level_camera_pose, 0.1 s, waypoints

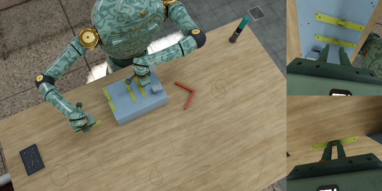R -302 1269 249, 0 100 0, 90 0 44, 17. L -11 1208 481, 0 100 -2, -44 2 90, 32. Base. Camera 1384, 0 95 32, 100 0 0
R425817312500600500590500544017 L497802370500600498456502590032 B500500500

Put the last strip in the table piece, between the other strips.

R434801322500600501568499573000 L515792377502600491455509589032
